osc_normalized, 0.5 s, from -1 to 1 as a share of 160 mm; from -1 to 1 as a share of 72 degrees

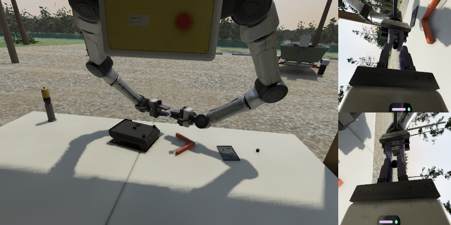R 325 -16 889, 43 90 -1, 0 1 100, 14. L 343 27 891, -42 -91 1, -1 0 -100, 26. Base. Camera -574 -92 1287, 91 10 -40, 13 -99 3

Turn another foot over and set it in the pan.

[0.000, 0.022, 0.006, 0.008, 0.003, 0.000, 1.00, 0.000, 0.000, 0.000, 0.000, 0.000, 0.000, 0.45, 0.000, 0.000, 0.000]
